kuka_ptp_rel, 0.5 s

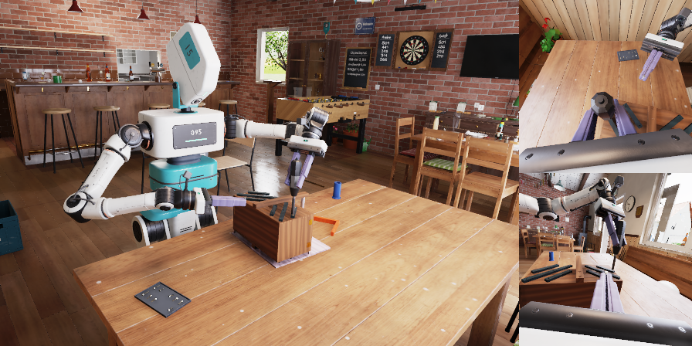R joints 24 46 -38 117 -82 27 -44, 481 -22 993, 42 90 -11, 90 -43 0, 2. L joints 88 34 -64 72 -78 85 143, 591 115 1066, 14 -56 -82, -97 -26 1, 34. Torso joints 340. Base. Camera 1385 -744 1457, -72 63 -30, 65 76 4

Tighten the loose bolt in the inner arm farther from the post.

R: PTP_REL {A1 -0.06, A2 0.04, A3 0.05, A4 0.05, A5 0.06, A6 -0.01, A7 -0.05}
R: GRIP(0.0)
L: PTP_REL {A1 -0.12, A2 -0.02, A3 -0.06, A4 0.10, A5 -0.08, A6 -0.17, A7 0.03}
L: GRIP(24.3)
